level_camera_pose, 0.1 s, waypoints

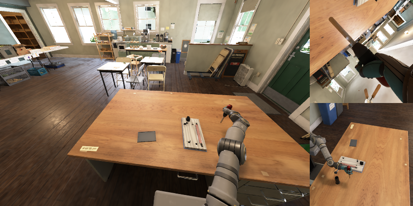R 598 520 637, 73 7 68, -68 8 73, 0, tips 30 55 86, 16 30 60, 5 29 59. Base. Camera 732, 0 60 80, 100 0 0
R649630409573507568432508573000t500500500i500500500m500500500 B500500500

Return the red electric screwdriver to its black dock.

R649625402573507567432508573000t498506496i501507485m500510486 B501500500
